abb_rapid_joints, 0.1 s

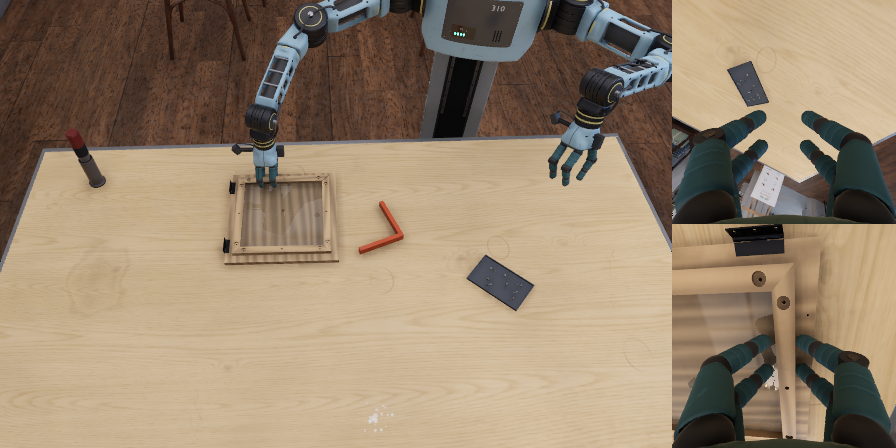R joints 79 59 -102 52 -80 65 -21, 530 -520 790, 8 1 -100, -97 -22 -8, 26, tips 19 -21 131, 19 20 131, -19 21 131, -19 -20 131. L joints 95 56 -82 101 82 -88 0, 544 253 1019, 31 -1 -95, -67 71 -22, 36, tips 19 26 131, 19 -26 131, -19 -26 131, -19 27 131. Torso joints 663. Base. Camera 1499 -117 1995, -57 -12 -81, -21 98 1
T_ROB_R: MoveAbsJ [78.9,58.7,-102.0,52.0,-79.6,64.8,-21.3], vmax, fine, tool0;
T_ROB_R: g_MoveTo 25.5;
T_ROB_R: Set_thumb [18.7,-21.5,131.2];
T_ROB_R: Set_index [18.6,20.3,130.7];
T_ROB_R: Set_middle [-18.6,20.7,131.3];
T_ROB_R: Set_ring [-18.6,-20.3,131.0];
T_ROB_L: MoveAbsJ [94.7,56.2,-82.0,101.4,82.2,-88.1,-0.5], vmax, fine, tool0;
T_ROB_L: g_MoveTo 35.6;
T_ROB_L: Set_thumb [18.6,25.6,131.2];
T_ROB_L: Set_index [18.6,-26.2,131.2];
T_ROB_L: Set_middle [-18.6,-26.2,131.1];
T_ROB_L: Set_ring [-18.6,26.5,131.1];
Set_torso [662.8];
Set_base [0.0,0.0,0.0];

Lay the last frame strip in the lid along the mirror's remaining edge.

T_ROB_R: MoveAbsJ [78.7,57.6,-101.9,50.4,-79.3,65.0,-21.8], vmax, fine, tool0;
T_ROB_R: g_MoveTo 25.4;
T_ROB_R: Set_thumb [18.7,-20.7,131.5];
T_ROB_R: Set_index [18.6,20.5,130.6];
T_ROB_R: Set_middle [-18.6,21.1,131.4];
T_ROB_R: Set_ring [-18.6,-20.3,131.1];
T_ROB_L: g_MoveTo 35.7;
T_ROB_L: Set_thumb [18.6,25.8,131.2];
T_ROB_L: Set_ring [-18.6,27.2,130.9];
Set_base [0.0,0.1,0.0];
